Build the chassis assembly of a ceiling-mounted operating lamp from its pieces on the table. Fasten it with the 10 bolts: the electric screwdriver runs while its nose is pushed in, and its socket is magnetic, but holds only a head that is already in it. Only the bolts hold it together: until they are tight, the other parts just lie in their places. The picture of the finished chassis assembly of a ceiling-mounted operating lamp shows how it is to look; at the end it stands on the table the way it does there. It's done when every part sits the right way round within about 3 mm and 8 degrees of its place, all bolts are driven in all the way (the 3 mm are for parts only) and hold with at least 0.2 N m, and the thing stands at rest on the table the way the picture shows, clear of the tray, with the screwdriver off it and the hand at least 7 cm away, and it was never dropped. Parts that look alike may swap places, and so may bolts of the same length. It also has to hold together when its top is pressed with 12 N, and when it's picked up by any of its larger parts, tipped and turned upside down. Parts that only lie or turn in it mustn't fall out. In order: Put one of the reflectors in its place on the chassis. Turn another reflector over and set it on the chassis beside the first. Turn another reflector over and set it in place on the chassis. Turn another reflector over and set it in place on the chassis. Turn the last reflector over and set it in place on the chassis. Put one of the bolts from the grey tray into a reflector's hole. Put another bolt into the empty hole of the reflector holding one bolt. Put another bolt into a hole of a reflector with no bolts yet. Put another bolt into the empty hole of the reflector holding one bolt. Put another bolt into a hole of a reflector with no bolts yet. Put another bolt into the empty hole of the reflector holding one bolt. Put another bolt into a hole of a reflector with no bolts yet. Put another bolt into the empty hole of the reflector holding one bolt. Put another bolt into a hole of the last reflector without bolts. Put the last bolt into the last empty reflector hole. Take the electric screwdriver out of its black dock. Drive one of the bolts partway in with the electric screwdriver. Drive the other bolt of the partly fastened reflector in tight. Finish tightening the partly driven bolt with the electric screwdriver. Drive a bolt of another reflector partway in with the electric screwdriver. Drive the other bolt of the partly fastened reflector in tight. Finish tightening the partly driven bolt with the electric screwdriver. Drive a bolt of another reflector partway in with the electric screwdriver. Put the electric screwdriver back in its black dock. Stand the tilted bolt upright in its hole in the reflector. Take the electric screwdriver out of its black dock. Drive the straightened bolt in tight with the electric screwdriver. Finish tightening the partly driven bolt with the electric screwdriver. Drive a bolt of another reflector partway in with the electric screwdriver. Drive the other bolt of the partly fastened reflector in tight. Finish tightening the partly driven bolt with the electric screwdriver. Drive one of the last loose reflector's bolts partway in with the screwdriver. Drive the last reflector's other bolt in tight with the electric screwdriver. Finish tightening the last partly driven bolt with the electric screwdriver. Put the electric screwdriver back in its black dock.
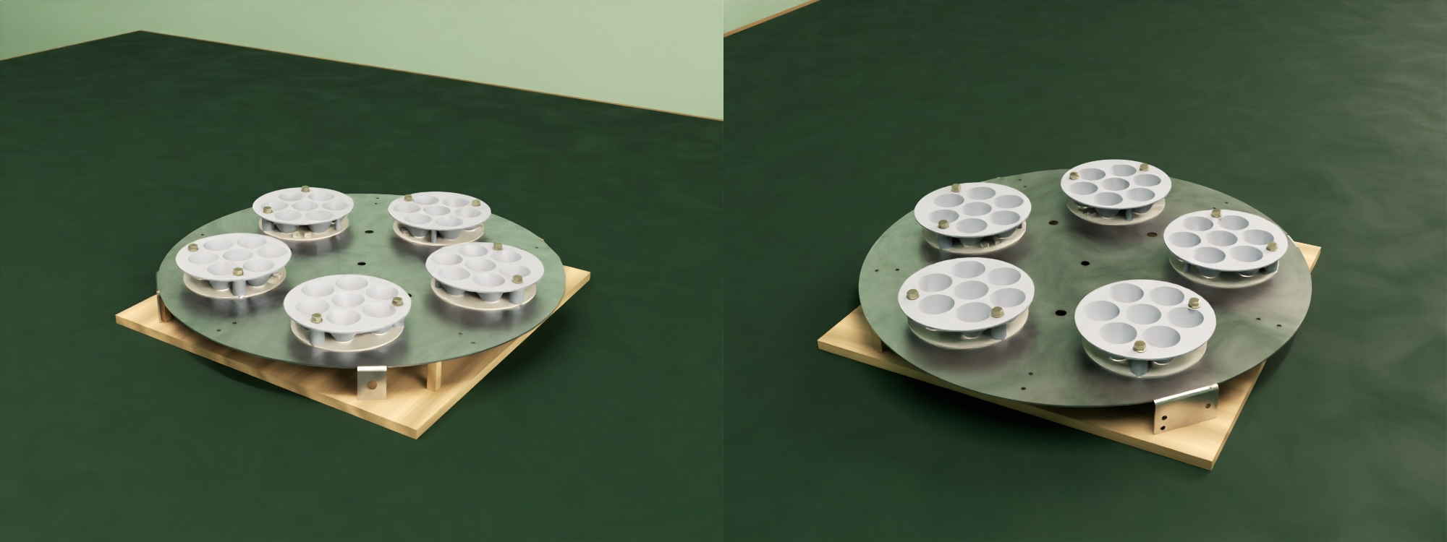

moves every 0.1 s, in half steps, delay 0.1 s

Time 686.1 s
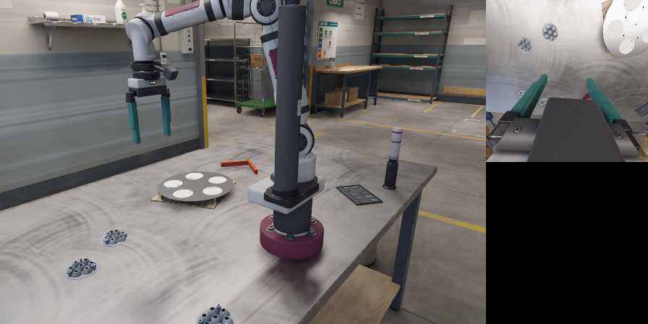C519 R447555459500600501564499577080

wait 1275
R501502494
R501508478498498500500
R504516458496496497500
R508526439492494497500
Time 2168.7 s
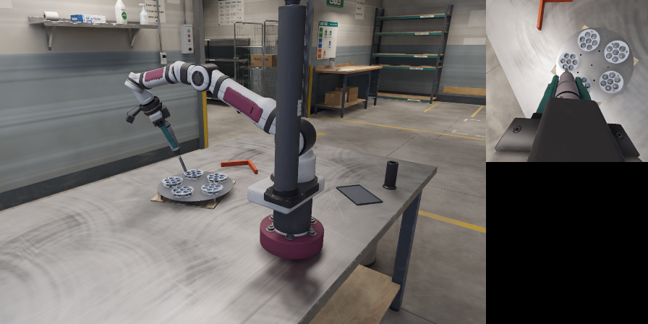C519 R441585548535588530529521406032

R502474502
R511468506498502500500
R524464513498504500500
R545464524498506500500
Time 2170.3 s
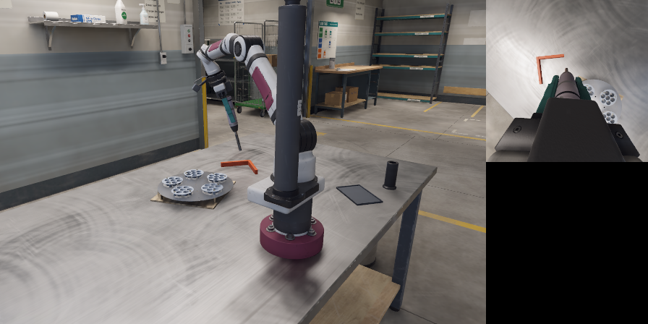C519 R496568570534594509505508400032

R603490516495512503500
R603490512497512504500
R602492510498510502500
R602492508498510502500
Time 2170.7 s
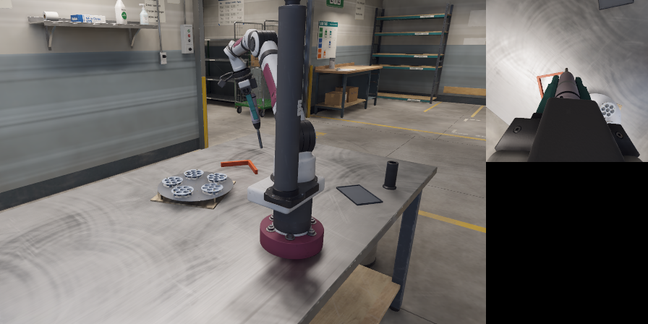C519 R517566574531595504496505400032

R602492504495512503500
R603492500497512504500
R603494498497510504500
R602494496498510502500
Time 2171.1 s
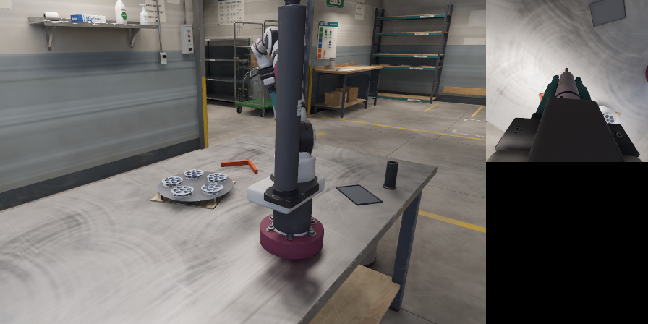C519 R539565575528596499488503401032

R602494494498510502500
R602494490499510504500
R601494485499510504500
R601494483499512504500
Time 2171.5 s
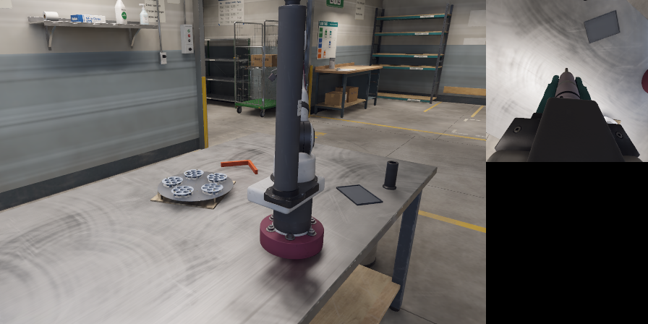C519 R561564574524597496481501402032

R601496481500512502500
R600496477500510502500
R599496473499510504500
R599496471499510504500
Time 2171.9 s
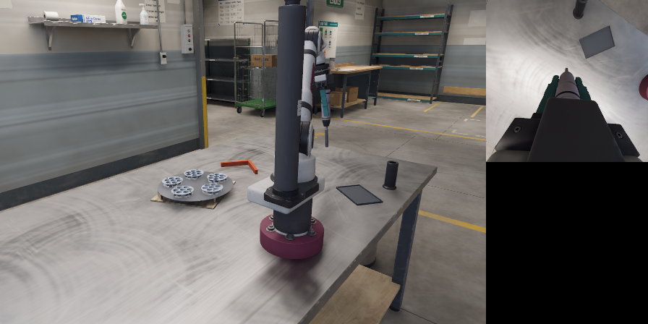C519 R583563570521598494473500404032

R597496471502510502500
R595498467502510502500
R596498463502510502500
R594500458502512502500
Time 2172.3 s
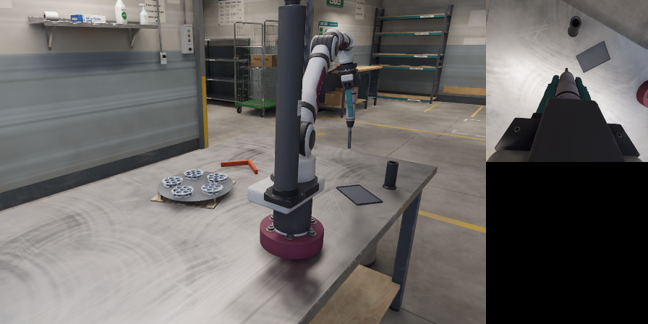C519 R604563563516598493466499406032

R592500458502512502500
R591502456502510502500
R587506453502510502500
R574512460502508502500
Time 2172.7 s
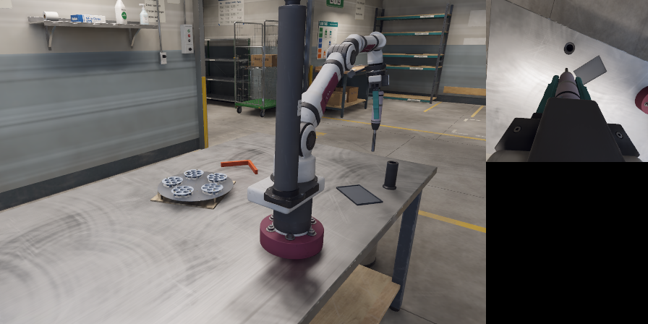C519 R624563554513599493458499409032

R559516468502508500500
R539518477
R520518487500502500500
R509510495
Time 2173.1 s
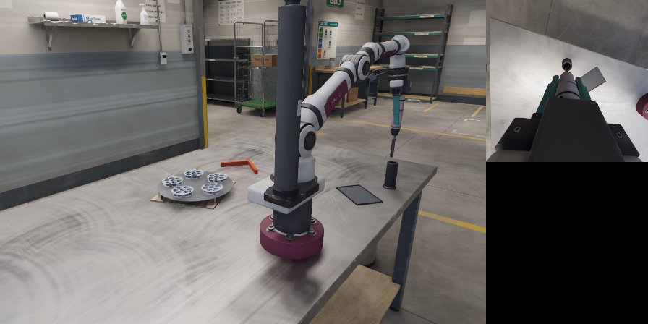C519 R637567547511599494453500412032

hold
hold
hold
hold
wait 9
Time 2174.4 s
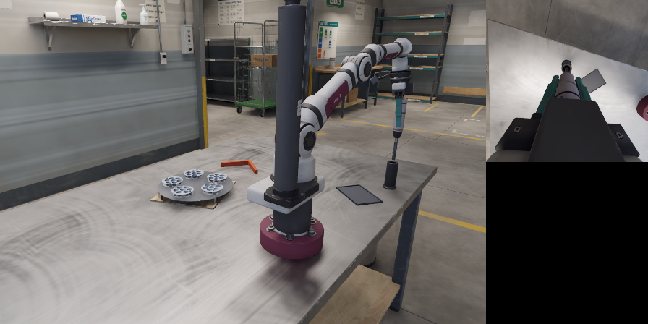C519 R638568546511599494453500412032

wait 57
R500500500
R498506500
R498512498
R500520498
R500528500
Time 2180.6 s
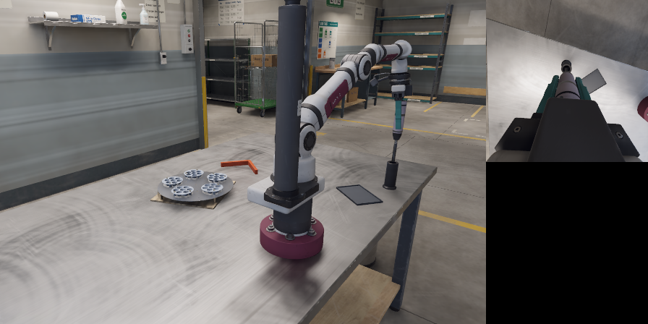C519 R638570546511599494453500412032

R500540500
R500546500
R500550500
R498550500
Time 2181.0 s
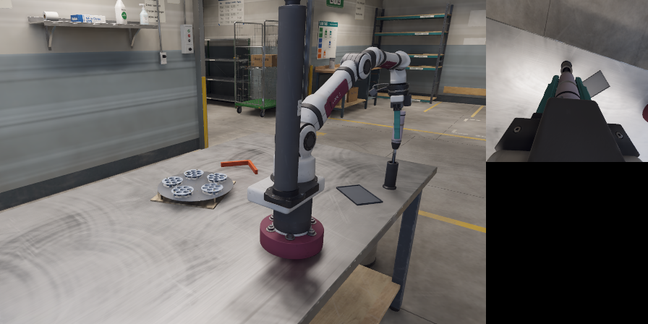C519 R638580546511599494453499412032

R498548500
R500542500
R500534500
R500526500
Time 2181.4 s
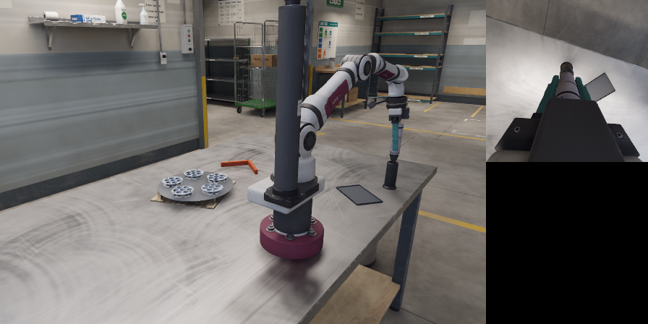C519 R638590546511599494453500412032

R500516500
R500510500500500500526
hold
R500502500
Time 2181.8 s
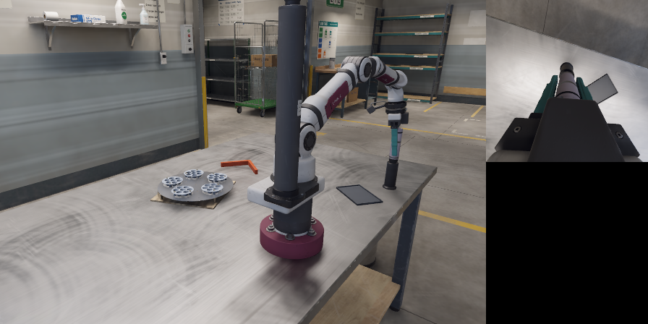C519 R638594546511599494453500412044

hold
hold
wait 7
R500496500
R500488500
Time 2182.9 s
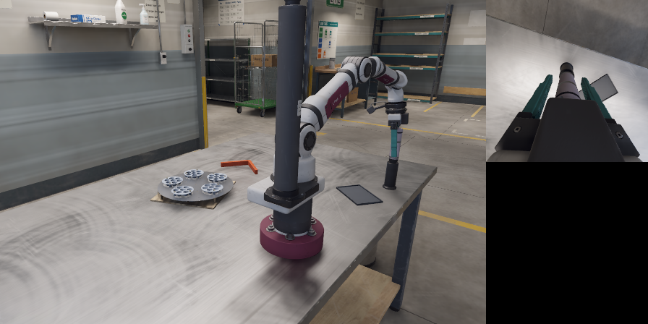C519 R638594546511599494453499412058

R500476500
R500462500
R500446500
R500430500
